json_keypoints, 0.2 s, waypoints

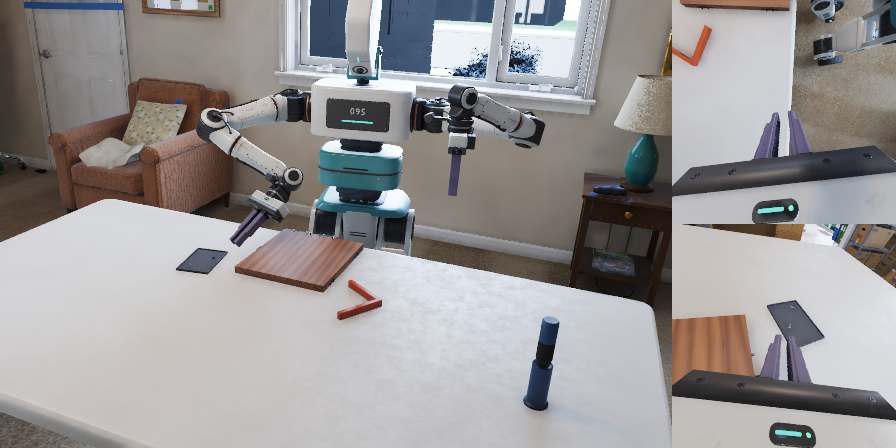R 480 -288 46, 68 -47 -57, -53 -85 6, 11. L 390 320 236, 0 0 -100, -100 0 0, 16. Base. Camera 2025 326 767, -91 -19 -37, -21 98 3
{"right": {"points": [399.4, -231.6, 114.8, 488.7, -274.5, 45.2, 472.2, -300.7, 47.2]}, "left": {"points": [389.6, 320.6, 356.2, 372.1, 320.2, 236.1, 408.1, 320.3, 236.3]}, "base": [0.0, 0.0, 0.000]}

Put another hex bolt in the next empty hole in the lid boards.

{"right": {"points": [407.0, -243.7, 100.6, 499.1, -293.0, 39.5, 480.7, -318.0, 39.8]}, "left": {"points": [389.4, 320.9, 354.7, 371.7, 320.5, 234.6, 407.7, 320.5, 234.7]}, "base": [0.0, -0.1, 0.000]}
